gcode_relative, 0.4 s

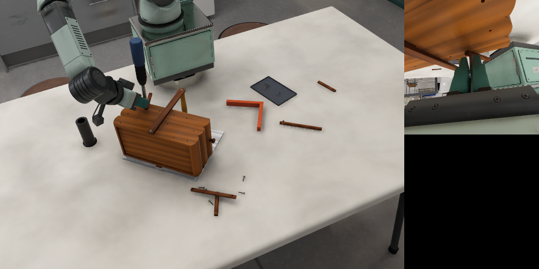R 328 -214 187, -35 58 -74, -85 -52 -1, 10. Camera 1240 -337 920, -67 22 -70, 39 92 -8

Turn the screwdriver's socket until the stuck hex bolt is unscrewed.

G91 G1 X2.7 Y2.7 Z0.0 A-0.4 B0.1 C16.5 S0.3
